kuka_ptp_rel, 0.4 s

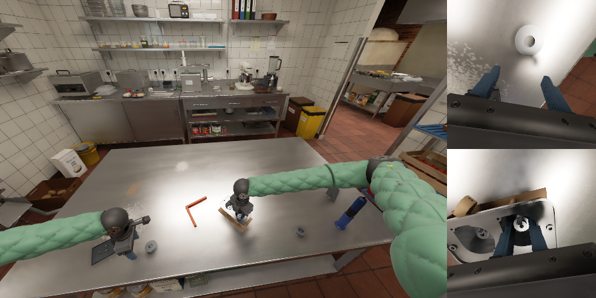R joints 71 47 -104 121 63 -74 130, 570 -151 799, 0 0 -100, -77 -63 0, 25. L joints 63 72 -99 133 59 -71 -12, 473 331 820, 0 0 -100, -98 -21 0, 72. Torso joints 754. Camera 149 -9 1530, 81 -10 -58, -13 -99 0

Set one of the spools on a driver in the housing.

R: PTP_REL {A1 0.69, A2 0.36, A3 0.67, A4 0.93, A5 0.92, A6 -0.93, A7 0.06}
R: GRIP(24.8)
L: PTP_REL {A1 -0.29, A2 -1.92, A3 0.18, A4 -0.20, A5 -0.49, A6 -0.97, A7 1.64}
L: GRIP(65.9)
